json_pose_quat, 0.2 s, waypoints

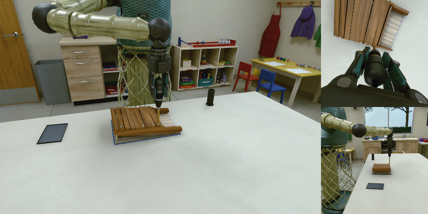R 729 59 220, 0 1 -100, -21 98 1, 35. Base. Camera 1463 4 517, -89 8 -45, 8 100 2
{"arm": {"position": [0.729, 0.059, 0.220], "rotation": [0.002, 0.105, -0.994, -0.006], "gripper": 0.035}, "base": [0.000, 0.000, 0.000]}

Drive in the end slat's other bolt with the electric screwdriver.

{"arm": {"position": [0.729, 0.060, 0.219], "rotation": [-0.001, 0.105, -0.995, -0.001], "gripper": 0.025}}
